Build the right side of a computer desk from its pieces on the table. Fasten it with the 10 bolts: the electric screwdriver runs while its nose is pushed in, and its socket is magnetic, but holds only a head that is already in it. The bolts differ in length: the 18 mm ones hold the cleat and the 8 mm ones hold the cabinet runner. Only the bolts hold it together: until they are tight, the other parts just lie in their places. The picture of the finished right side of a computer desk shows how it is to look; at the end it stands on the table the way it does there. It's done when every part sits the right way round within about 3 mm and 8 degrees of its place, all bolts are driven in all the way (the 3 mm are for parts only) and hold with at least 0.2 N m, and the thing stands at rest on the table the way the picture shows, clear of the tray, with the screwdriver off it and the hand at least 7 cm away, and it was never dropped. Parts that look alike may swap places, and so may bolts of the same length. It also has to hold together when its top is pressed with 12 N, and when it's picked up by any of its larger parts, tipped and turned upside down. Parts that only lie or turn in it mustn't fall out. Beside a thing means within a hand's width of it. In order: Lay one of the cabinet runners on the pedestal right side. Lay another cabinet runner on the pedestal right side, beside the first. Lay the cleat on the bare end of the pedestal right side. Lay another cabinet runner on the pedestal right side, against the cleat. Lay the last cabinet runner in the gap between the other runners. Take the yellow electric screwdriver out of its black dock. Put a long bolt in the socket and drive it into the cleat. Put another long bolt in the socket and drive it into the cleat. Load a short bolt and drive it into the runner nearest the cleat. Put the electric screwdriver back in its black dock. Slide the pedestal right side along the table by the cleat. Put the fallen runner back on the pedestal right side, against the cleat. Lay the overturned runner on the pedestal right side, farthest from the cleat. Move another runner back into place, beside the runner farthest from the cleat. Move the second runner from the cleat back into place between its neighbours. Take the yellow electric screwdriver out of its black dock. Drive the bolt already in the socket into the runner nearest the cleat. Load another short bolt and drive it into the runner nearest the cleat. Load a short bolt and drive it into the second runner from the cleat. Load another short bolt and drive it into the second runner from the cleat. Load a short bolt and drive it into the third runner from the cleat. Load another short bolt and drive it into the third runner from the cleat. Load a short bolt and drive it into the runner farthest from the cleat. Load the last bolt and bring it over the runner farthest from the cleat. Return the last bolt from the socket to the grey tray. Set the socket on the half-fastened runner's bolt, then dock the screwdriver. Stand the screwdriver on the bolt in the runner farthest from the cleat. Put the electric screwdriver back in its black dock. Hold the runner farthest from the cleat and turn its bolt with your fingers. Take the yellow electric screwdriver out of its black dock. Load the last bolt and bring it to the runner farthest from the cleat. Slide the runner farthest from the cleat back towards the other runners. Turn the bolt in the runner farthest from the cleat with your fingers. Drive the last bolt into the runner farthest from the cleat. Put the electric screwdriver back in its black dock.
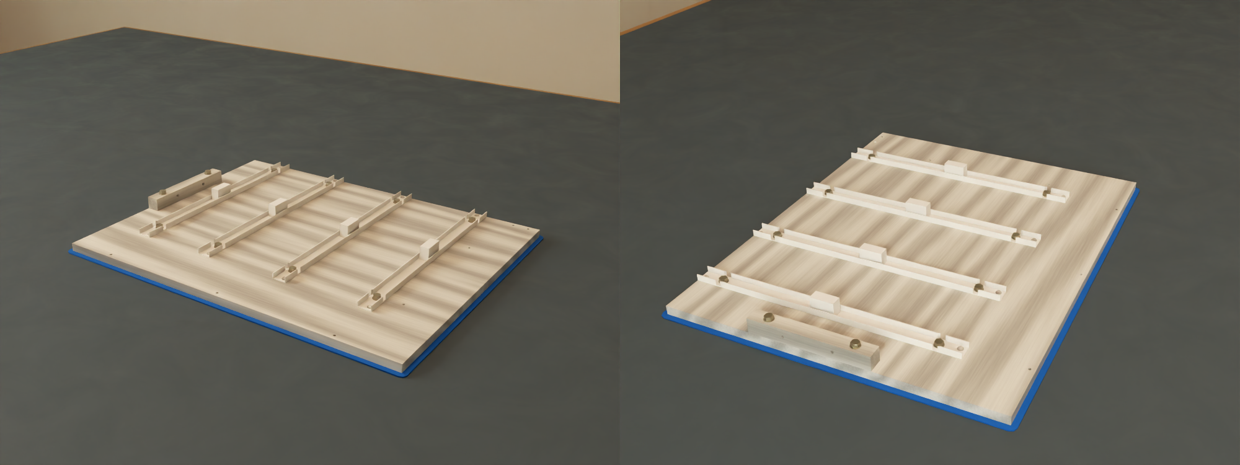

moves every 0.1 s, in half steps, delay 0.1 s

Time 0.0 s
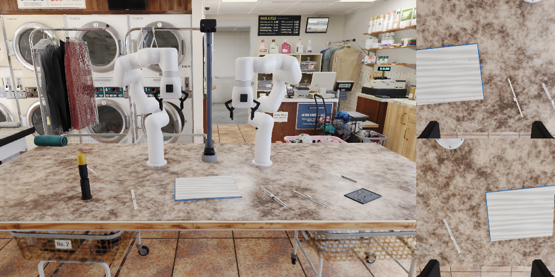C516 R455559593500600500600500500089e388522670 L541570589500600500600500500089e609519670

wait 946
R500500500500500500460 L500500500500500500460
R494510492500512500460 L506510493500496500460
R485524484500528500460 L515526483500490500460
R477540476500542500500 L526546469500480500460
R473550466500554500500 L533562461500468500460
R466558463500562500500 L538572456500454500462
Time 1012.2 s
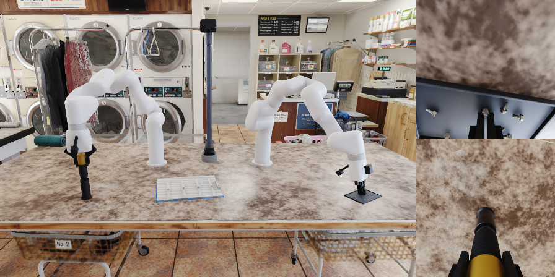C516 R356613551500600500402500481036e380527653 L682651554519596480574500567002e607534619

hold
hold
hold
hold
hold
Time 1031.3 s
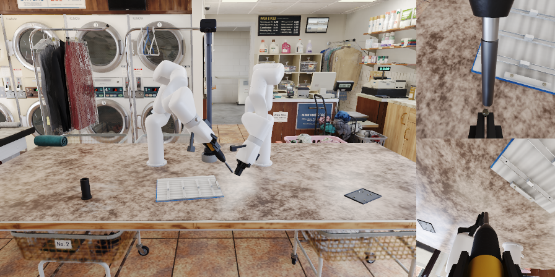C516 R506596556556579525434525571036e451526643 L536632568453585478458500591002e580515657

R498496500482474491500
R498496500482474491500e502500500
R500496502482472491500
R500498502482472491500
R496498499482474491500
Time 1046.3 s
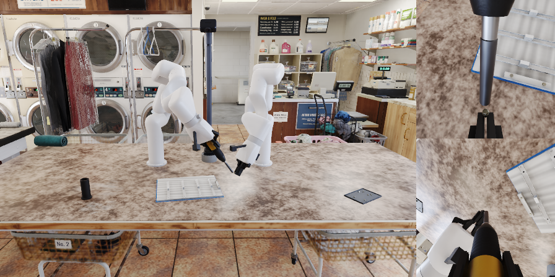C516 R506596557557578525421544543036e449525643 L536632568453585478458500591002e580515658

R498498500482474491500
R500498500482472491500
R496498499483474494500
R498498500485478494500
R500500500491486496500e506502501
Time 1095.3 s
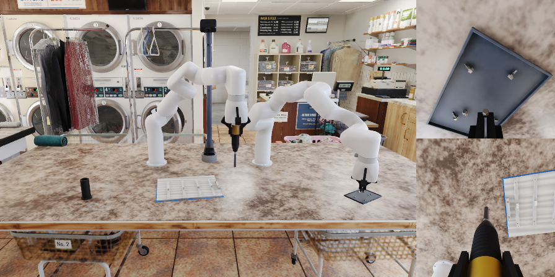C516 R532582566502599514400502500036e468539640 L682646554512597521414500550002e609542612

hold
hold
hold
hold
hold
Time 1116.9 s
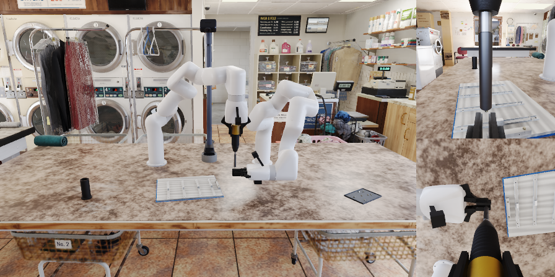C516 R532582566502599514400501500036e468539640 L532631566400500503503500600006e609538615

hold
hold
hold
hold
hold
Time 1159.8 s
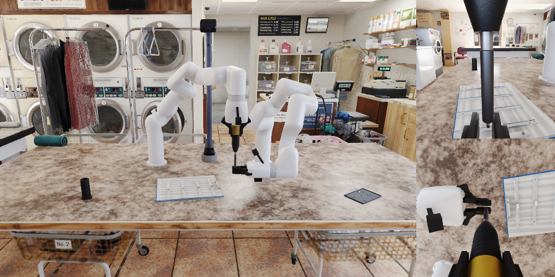C516 R532582566501599514400501500036e469539640 L532628567400500503503500600014e608536617

hold
hold
hold
hold
hold
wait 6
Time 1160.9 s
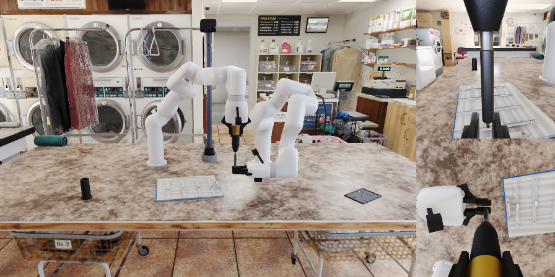C516 R532582566501599514400501500036e469539640 L532628567400500503503500600014e608536617

hold
hold
hold
hold
hold
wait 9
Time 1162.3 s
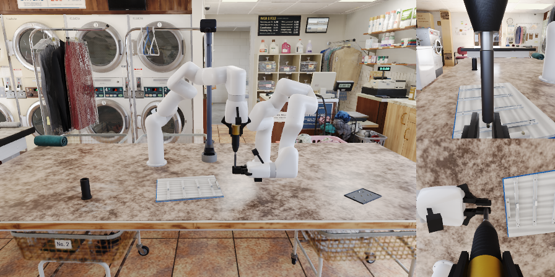C516 R532582566501599514400501500036e469539640 L532628567400500503503500600014e608536617

hold
hold
hold
hold
hold
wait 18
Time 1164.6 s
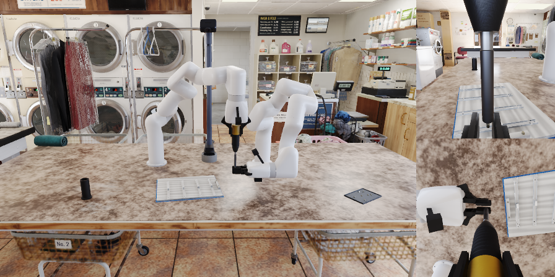C516 R532582566501599514400501500036e469539640 L532628567400500503503500600014e608536617

hold
hold
hold
hold
hold
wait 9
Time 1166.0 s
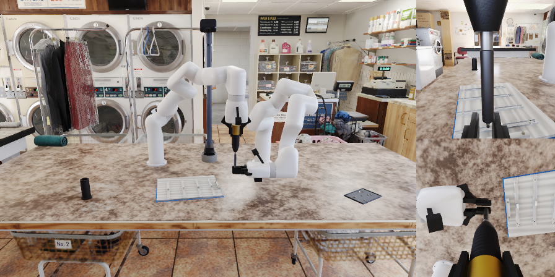C516 R532582566501599514400501500036e469539640 L532628567400500503503500600014e608536617

hold
hold
hold
hold
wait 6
R498494501 L504502501
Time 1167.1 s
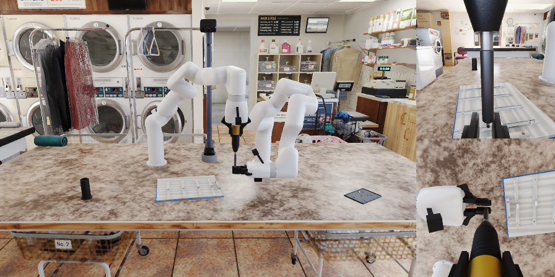C516 R532582566501599514400501500036e469539640 L532628567400500503503500600014e608536617

R492478506 L519504499
R484464513500502500500 L540508498500500498495
R473464524498506500500 L564506493504500493500
R465478532498508500500 L580504495510500484500
R469488531500506498500 L593502492517500475500
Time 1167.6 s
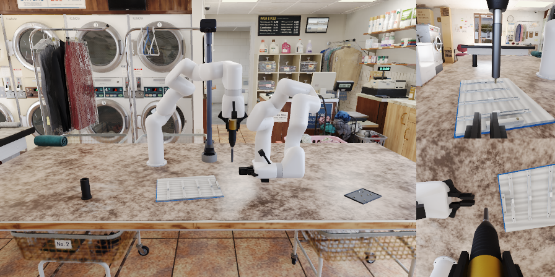C516 R527576571502599513400502504036e464532647 L545629566400507503503496600008e610535620

R470494528500508500500 L588500493519500472500
R465502534500514500500 L574498494517500473500
R458510543498518500500 L561500495514500479500
R447528548500526500500e417452551 L555502495513500481500
R445542554500532500500 L564504491514498477500
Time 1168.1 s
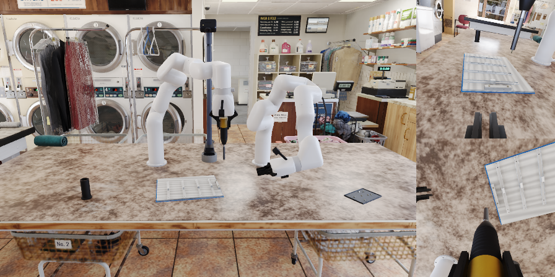C516 R517577580505599512401503516036e454524656 L563630565404526505500482598008e608530626

R448550545501532502500e356460476 L579504491516496471500
R455560538503530503500 L595506493519494468500
R464564538504530501500e356504410 L603506491521492464500
R473560541502530499500 L599508492521492464500
R474558537500528500500 L606508490519490464500
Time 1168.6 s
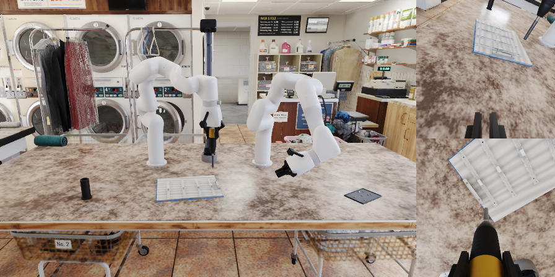C516 R505593592507599512411501545036e417517647 L587631562415552506487467593008e607527630

R474554522500524500500e462506495 L605512491519488464500
R486542513502514500500 L601514492518488463500
R495530505 L603512491516486463500
R500512500 L605514491516486463500
L603516491516486463500
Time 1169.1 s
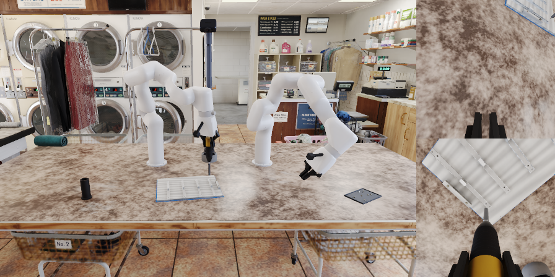C516 R501606596508599511418500557036e409518646 L616634560436576507463461584008e607527630

R500496498 L601518491514484462500
L605518491514482462500
L601518491511482464500
L601520491510482461500
L601522492509482463500
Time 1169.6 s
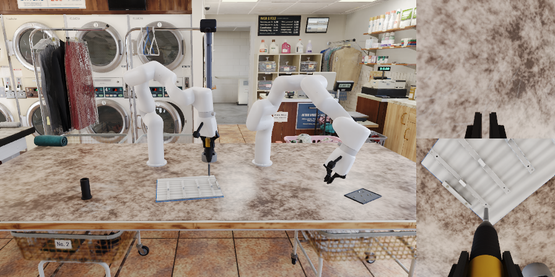C516 R501606596508599511418500557036e409518646 L647639557467594510435470569008e609531625

L602522489507482463500
L604520489505480462500
L596518489503480464500
L585518490502484468500
L570518493503488472500
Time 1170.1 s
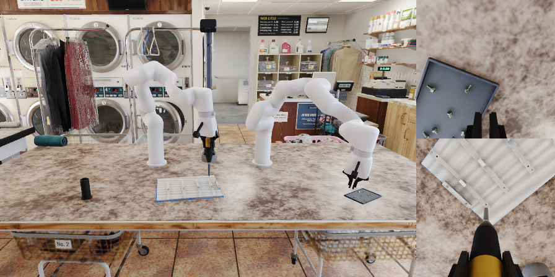C516 R501606596508599511418501557036e409518646 L672643555494599511418489556008e611535620

L551516494501490480500
L530512495499494487500
L515506500
hold
L500500500500500498500
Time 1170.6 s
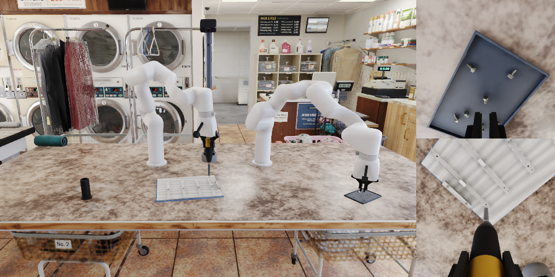C516 R501606596508599511418500557036e409518646 L682646554506599512414499551008e612539616

hold
hold
hold
hold
hold
hold
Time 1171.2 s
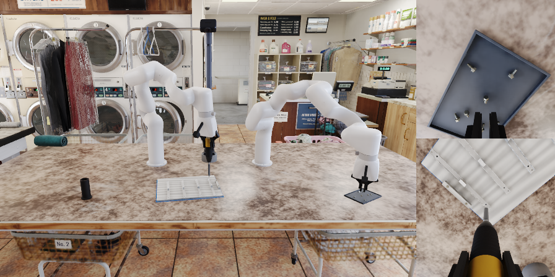C516 R501606596508599511418500557036e409518646 L682646554507599512414500551008e612539616

hold
hold
hold
hold
hold
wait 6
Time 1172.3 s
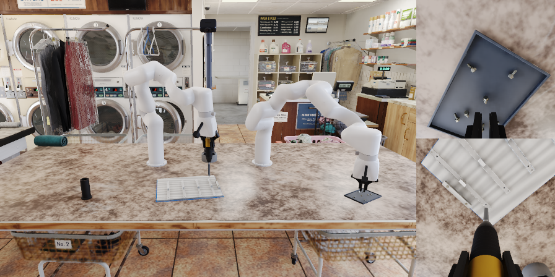C516 R501606596508599511418500557036e409518646 L682646554507599512414500551008e612539616

hold
hold
hold
hold
hold
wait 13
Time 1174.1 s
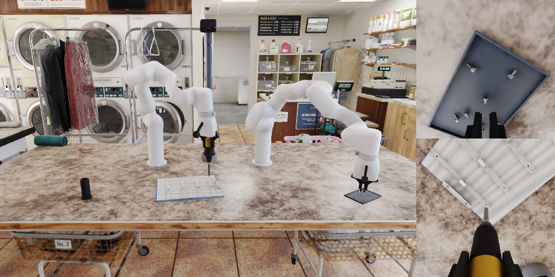C516 R501606596508599511418500557036e409518646 L682646554507599512414500551008e612539616

hold
hold
hold
hold
hold
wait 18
